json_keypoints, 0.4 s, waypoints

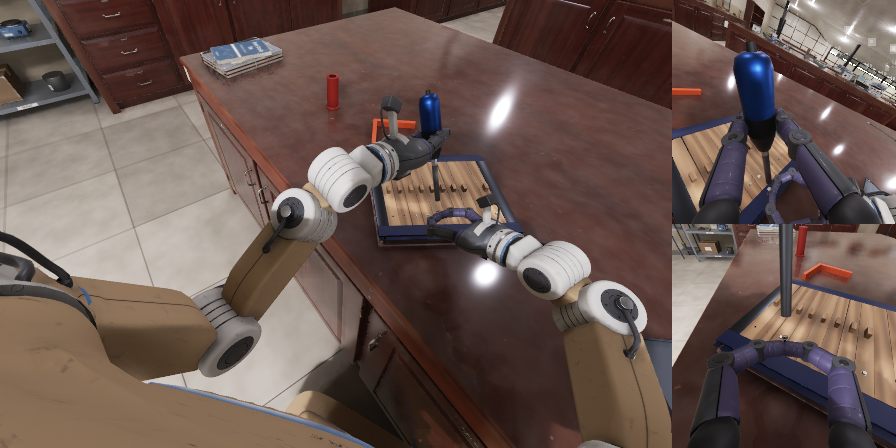R 557 47 72, 51 76 -40, 83 -55 0, 0, tips 0 -6 130, 0 4 130. L 579 82 240, 91 -39 -11, -31 -84 45, 24, tips 0 -7 151, 0 -48 156. Base. Head 28 50. Camera 95 35 539, 56 30 -77, 47 -88 0
{"right": {"points": [496.4, -44.6, 120.5, 549.1, 52.4, 72.4, 565.7, 41.3, 72.4], "thumb": [0.0, -5.6, 129.5], "index": [0.0, 4.1, 129.7]}, "left": {"points": [469.6, 128.8, 253.5, 572.3, 63.0, 249.8, 585.9, 100.2, 230.0], "thumb": [0.0, -6.9, 150.8], "index": [0.0, -47.8, 156.0]}, "base": [0.0, 0.0, 0.000], "head": [0.490, 0.874]}

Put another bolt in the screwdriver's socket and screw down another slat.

{"right": {"points": [497.1, -44.6, 120.2, 549.8, 52.4, 71.9, 566.4, 41.3, 71.9], "thumb": [0.0, -4.2, 129.2], "index": [0.0, 1.4, 127.5]}, "left": {"points": [470.6, 128.9, 253.5, 575.6, 69.4, 246.5, 584.6, 94.2, 233.3], "thumb": [0.0, -59.7, 103.9], "index": [0.0, 27.1, 138.1]}, "base": [-6.2, -20.5, 0.061]}
